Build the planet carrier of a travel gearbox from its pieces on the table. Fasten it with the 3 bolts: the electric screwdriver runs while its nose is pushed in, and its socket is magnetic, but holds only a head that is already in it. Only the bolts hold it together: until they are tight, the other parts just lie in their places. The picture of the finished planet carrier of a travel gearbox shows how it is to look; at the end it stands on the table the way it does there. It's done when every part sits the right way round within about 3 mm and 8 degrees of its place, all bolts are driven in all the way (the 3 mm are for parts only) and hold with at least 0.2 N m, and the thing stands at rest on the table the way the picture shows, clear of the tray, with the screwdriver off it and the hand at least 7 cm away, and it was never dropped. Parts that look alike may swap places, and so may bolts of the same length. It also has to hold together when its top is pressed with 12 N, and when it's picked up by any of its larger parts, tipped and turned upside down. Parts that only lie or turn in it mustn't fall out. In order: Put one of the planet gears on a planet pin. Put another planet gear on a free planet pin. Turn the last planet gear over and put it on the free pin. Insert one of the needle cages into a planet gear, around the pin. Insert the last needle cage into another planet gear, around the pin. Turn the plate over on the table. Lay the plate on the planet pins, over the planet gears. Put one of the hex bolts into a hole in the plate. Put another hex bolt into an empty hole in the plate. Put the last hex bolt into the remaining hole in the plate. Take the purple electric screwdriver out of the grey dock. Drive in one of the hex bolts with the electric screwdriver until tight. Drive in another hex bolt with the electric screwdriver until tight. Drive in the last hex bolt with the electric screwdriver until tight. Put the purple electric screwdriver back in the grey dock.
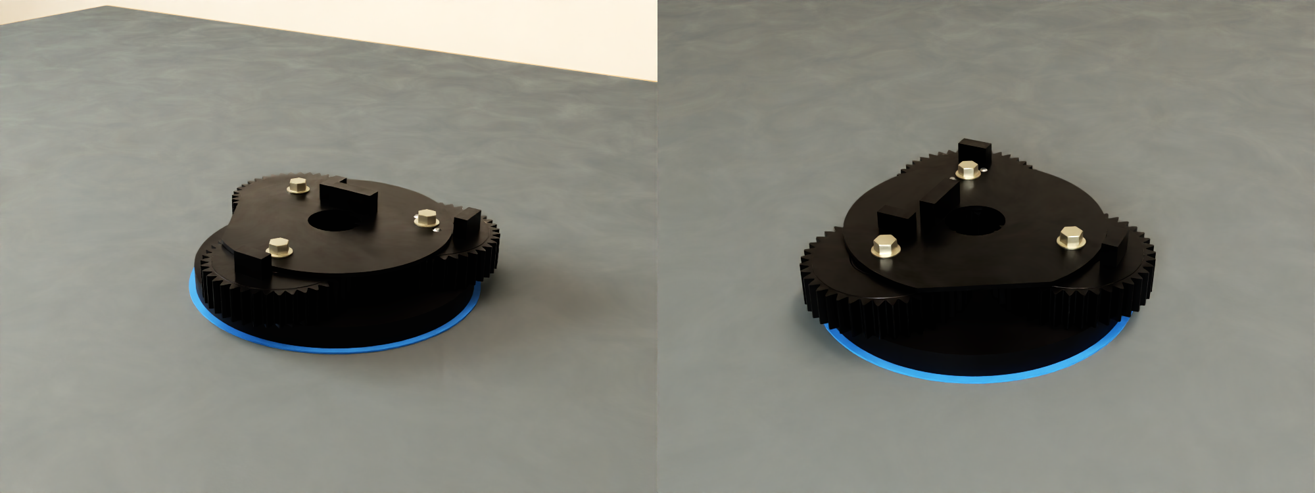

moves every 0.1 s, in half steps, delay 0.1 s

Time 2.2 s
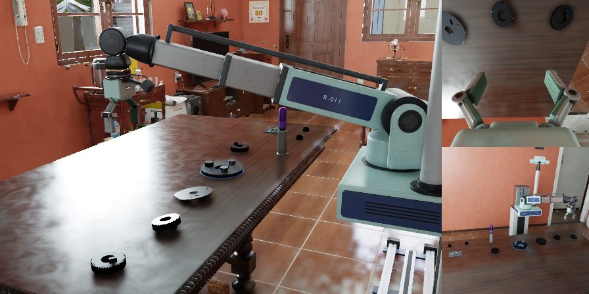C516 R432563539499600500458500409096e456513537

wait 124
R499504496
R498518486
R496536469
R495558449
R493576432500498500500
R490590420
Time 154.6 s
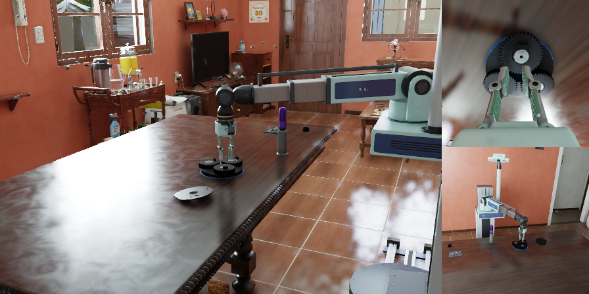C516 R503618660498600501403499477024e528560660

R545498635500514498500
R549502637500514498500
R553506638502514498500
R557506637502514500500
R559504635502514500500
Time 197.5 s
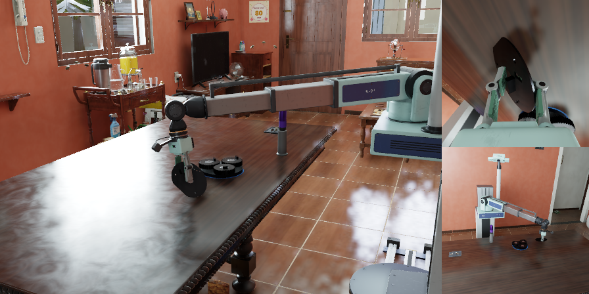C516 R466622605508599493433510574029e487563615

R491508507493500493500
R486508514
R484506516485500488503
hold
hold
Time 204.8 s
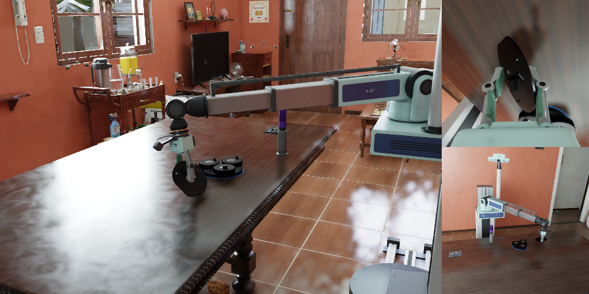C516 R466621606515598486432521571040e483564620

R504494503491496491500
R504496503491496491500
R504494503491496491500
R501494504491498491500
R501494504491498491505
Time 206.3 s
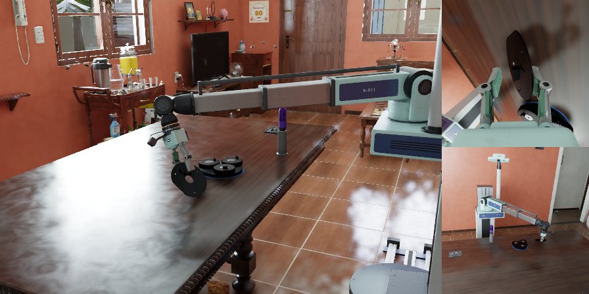C516 R464617610532590470436544563049e471564631

R477494521493500493500
R477498521495500495500
hold
R491500507498500498500
hold
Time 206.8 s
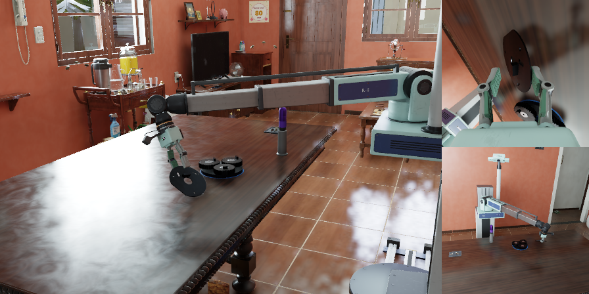C516 R461616613535588467438548562053e466565636

hold
R500500500
hold
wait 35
R498504502500498502504
R495518507502494502500
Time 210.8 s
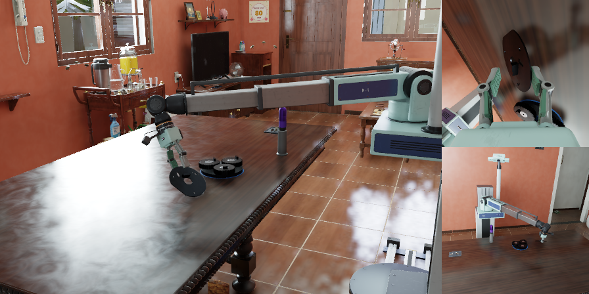C516 R461616613536587467438549561053e465565636

R490536513505490507510
R488552515509492509500
R486558514511494511500
R489556511511498511500
R491548509509500511500
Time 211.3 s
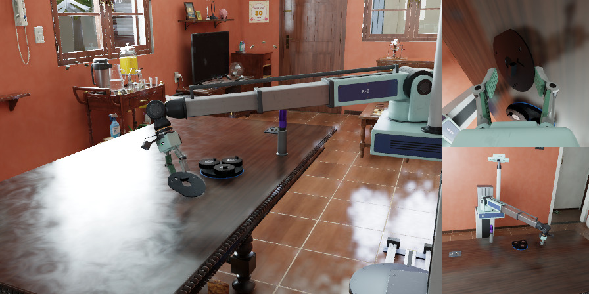C516 R458625616532591473432542561063e465571635

R493540505509500509500
R493532507507500507504
R491524509
R486516512
R484508516502500502497
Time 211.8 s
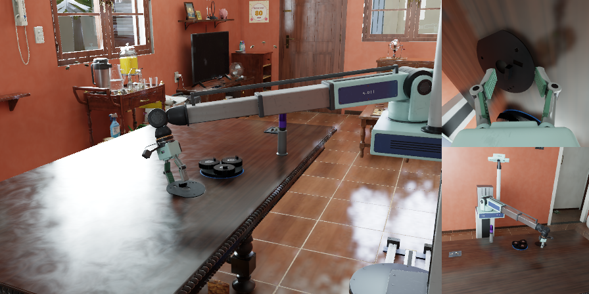C516 R457631617528593477431537562067e466575635

R484504516
hold
hold
hold
R498500502
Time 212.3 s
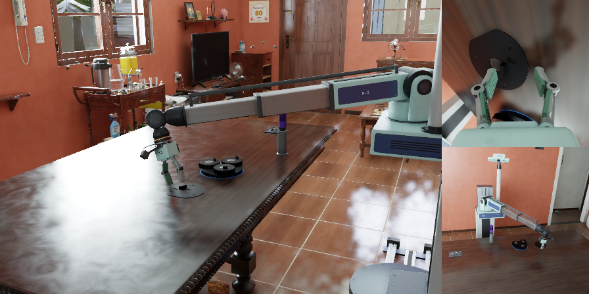C516 R455631619527593477430536562064e464576636

hold
hold
R500500500
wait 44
R500492500
R502478500
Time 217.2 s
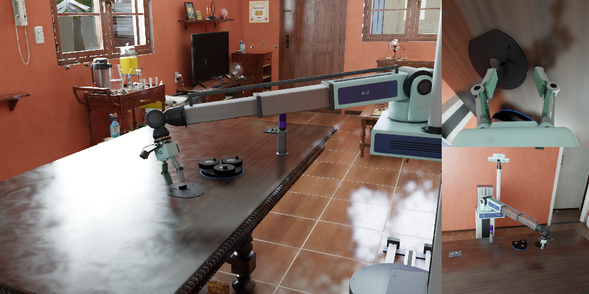C516 R455631619527593477430536562064e464576636

R506462497503504504494
R511452491509508509500
R516454486516512516487
R516462484521516521500
R518474482525518525493
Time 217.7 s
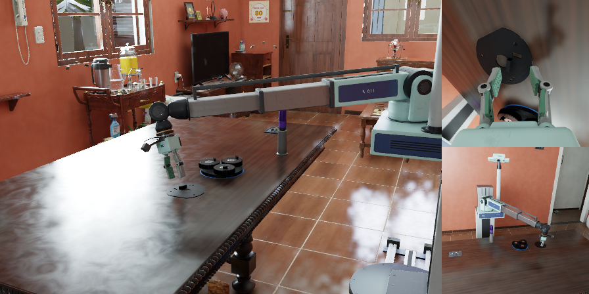C516 R456624618520596482432527568051e470567632

R520484484529520526500
R522494483529520526495
R522502485527520524500
R518512486522516519500
R513522490517510512500
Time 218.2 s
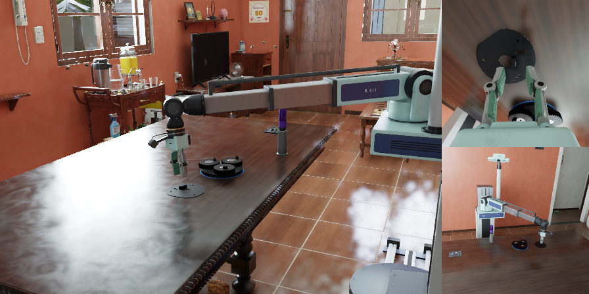C516 R460622615503600498438504579037e483564622

R509524495509506507500
R504520497
hold
hold
hold
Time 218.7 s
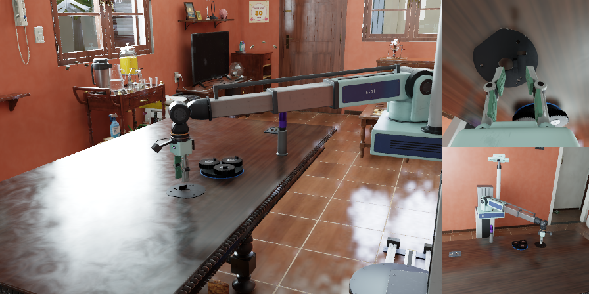C516 R461626614500600502441499580037e486567619

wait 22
R500502500500500500490
R502514500
R502530500
R502540500
R500542500
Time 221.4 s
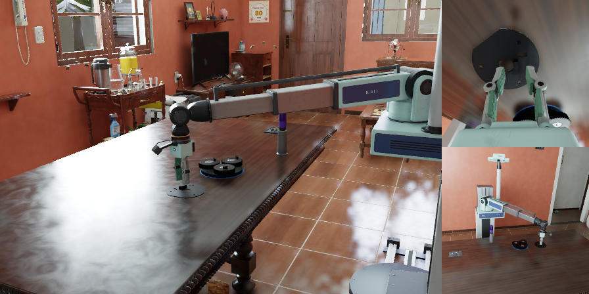C516 R462629614500600501440499580037e486570619

R500530500
hold
R500508500
R500502500500500500474
hold
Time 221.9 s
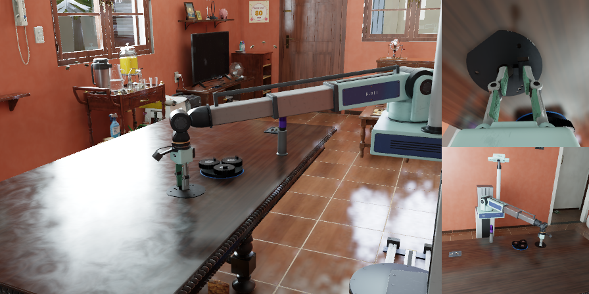C516 R461633614500600502440499580008e486573619

hold
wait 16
R502494500
R502478502
R505458507
R512436520500504498500
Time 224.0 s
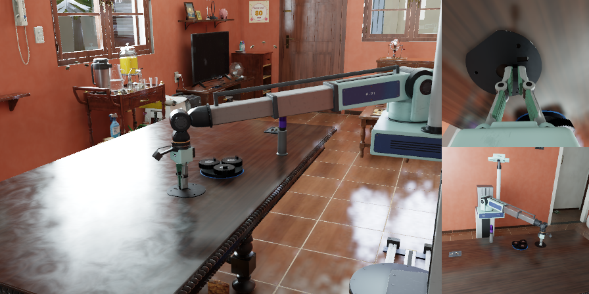C516 R462631614500600502440499580008e487571620

R522426535498508498500
R531424556499514496500
R542434576497518494500
R552450594497522492500
R559466605495524491500
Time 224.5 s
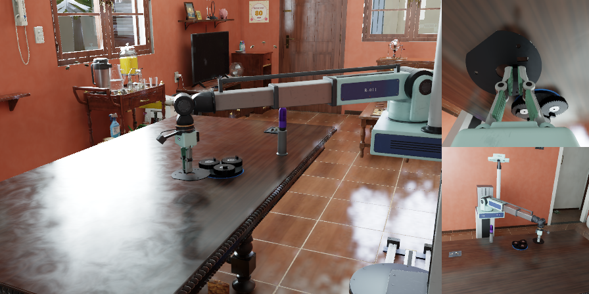C516 R469617627503600500449502586008e491560630

R564480611495526491500
R568486614495528491500
R570486616495530491500
R572486614495530491500
R570488612493528491500
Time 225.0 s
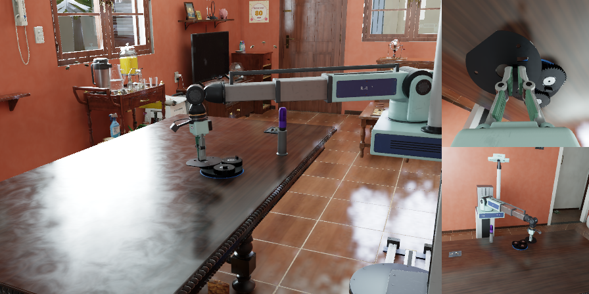C516 R480615646508600496464506593008e501558651

R567494608493526491500
R561500603493526493500
R553508590495522493500
R540514568497516496500
R527516542499510496500
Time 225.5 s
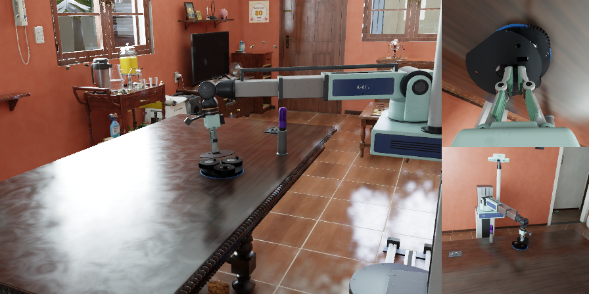C516 R492616666511599490481512597008e511558669

R513512522
hold
hold
R502500502
hold
hold
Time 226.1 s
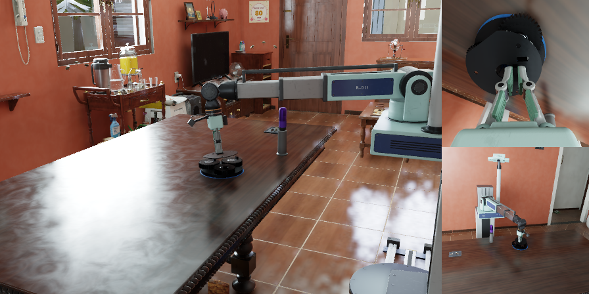C516 R493617667512599490482512598008e512560672

R500498500
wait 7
R500500500
R500506502
R500510502
R502514502
R502514502
R502512500
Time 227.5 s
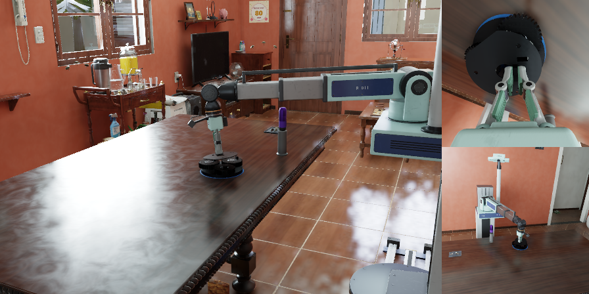C516 R493619668512599490482512598008e512562672

R502510500
hold
R504504501
R506502501
R508504501498500502500
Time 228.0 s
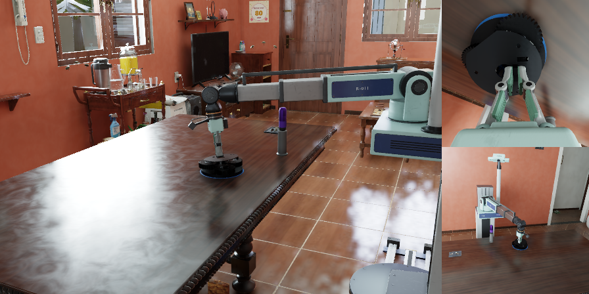C516 R493621668511599490482512598008e512563672

R510504501
R510504499497502506500
R510504497497502508500
R509504495497502510500
R507504493497500510500
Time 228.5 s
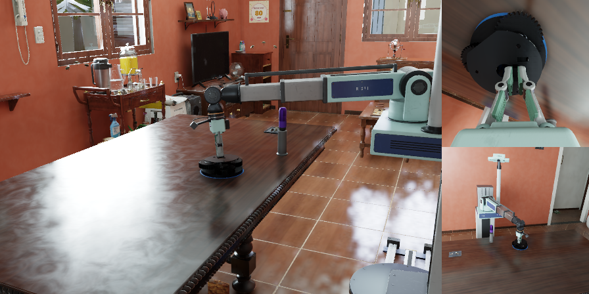C516 R494621668506599489482512598008e516563673

R505504491497500506500
R503504490
R503504490500500502500
R501504492504500501500
R501504492508500501500
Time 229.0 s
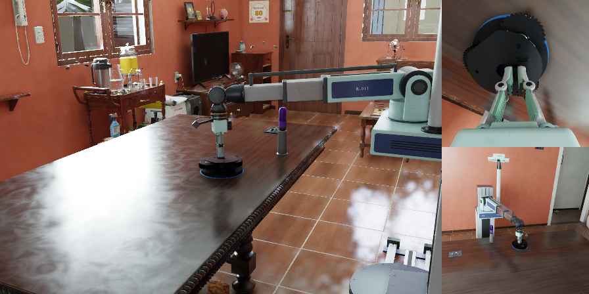C516 R494622667502599489482511598008e519564672

R501502492512500502500
R503502492514500502500
R503504492516498502500
R501506494514498502500
R501508496510498501500
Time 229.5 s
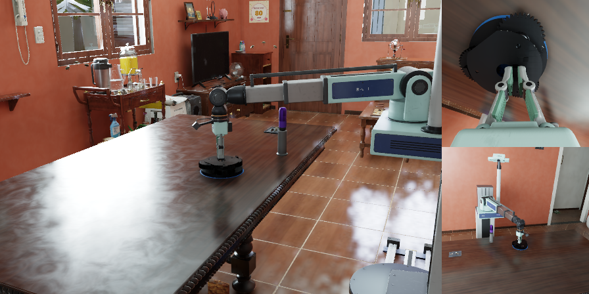C516 R495623666501600499482501598008e520564666

R500510500506498501500
R500510500
R500508502
R501506504
R499508506
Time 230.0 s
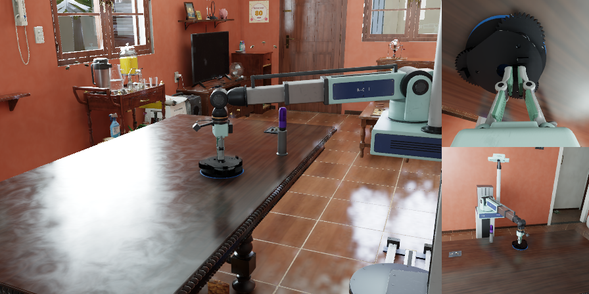C516 R495623666500600501482499598008e520565665

R499508508
R501506506
R502504502
R502506500
hold
hold
R502508500
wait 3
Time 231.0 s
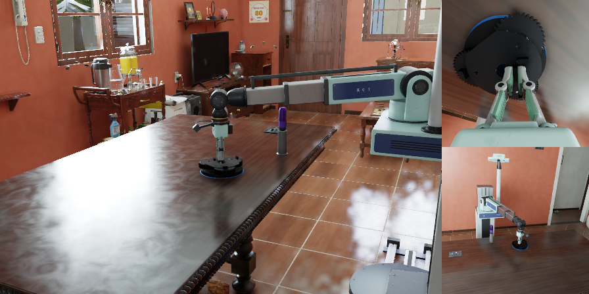C516 R494624666500600501482499598008e520565666

hold
hold
R502508500500500500516
hold
hold
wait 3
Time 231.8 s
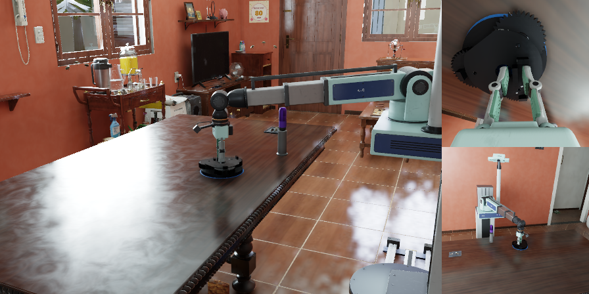C516 R495625666500600501482499598024e520566666

hold
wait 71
R500494500
R500476502
R505460511500492500500
R516454534500472502500
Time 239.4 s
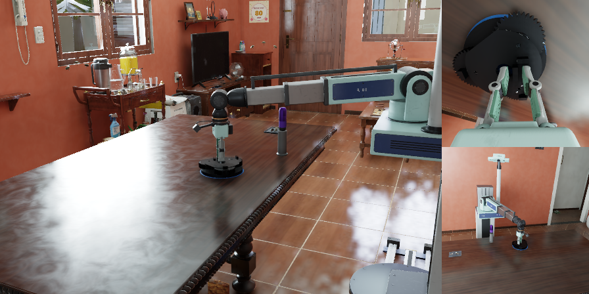C516 R495622667500600501480499598024e520564666

R530460560499450506500
R541472586497428508500
R547484603497414510504
R550494613495404509500
R553500618493400509500
